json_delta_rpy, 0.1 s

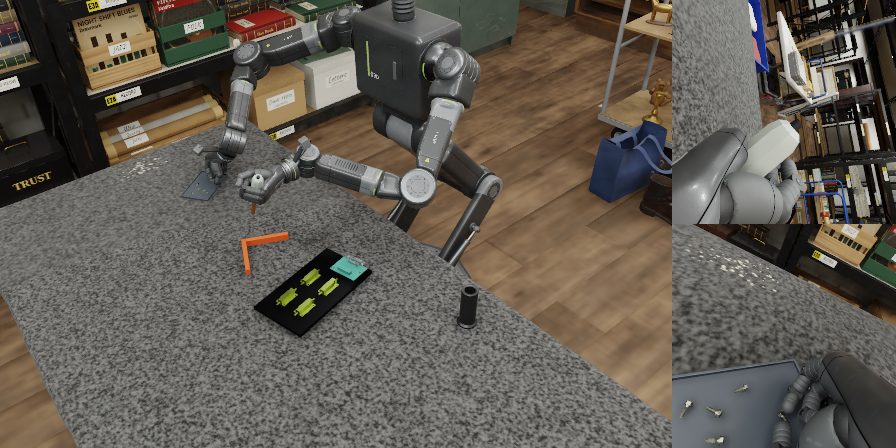R 510 -352 -2, 21 -4 -98, -14 -99 1, 1, tips 18 35 106, 19 59 108, 6 43 74, -10 40 66, -22 39 59. L 636 52 260, 82 -51 26, -57 -73 38, 0, tips 35 -65 102, 20 -40 65, 5 -38 65, -10 -35 61, -22 -33 58. Base. Camera 1222 1295 1155, -46 -64 -61, -78 62 -5

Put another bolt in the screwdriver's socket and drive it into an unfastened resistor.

{"right": {"position": {"x": -0.3, "y": -0.3, "z": -1.4}, "grip": 0.02, "index": {"index_x": -0.9, "index_y": 0.9, "index_z": -0.4}}}
